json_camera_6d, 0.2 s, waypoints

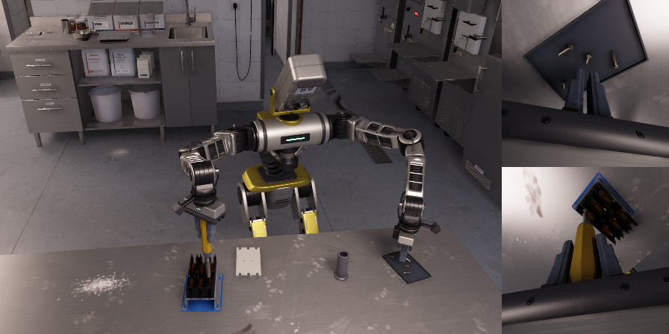R -129 198 1352, 0 87 49, -82 -28 50, 30. L 522 309 1620, 0 87 49, -40 44 -80, 7. Base. Camera 1864, 0 -87 -49
{"right": {"position": [-0.129, 0.198, 1.352], "rotation": [-0.571, 0.399, -0.717, -0.821, -0.279, 0.498], "gripper": 0.030}, "left": {"position": [0.522, 0.309, 1.620], "rotation": [0.916, 0.198, -0.350, -0.402, 0.444, -0.801], "gripper": 0.007}, "base": [0.000, 0.000, 0.000]}

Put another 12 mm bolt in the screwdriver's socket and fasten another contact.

{"right": {"position": [-0.114, 0.183, 1.355], "rotation": [-0.571, 0.401, -0.716, -0.821, -0.279, 0.498], "gripper": 0.000}, "left": {"position": [0.526, 0.318, 1.624], "rotation": [0.916, 0.199, -0.350, -0.402, 0.444, -0.801], "gripper": 0.008}, "base": [0.000, 0.000, 0.000]}
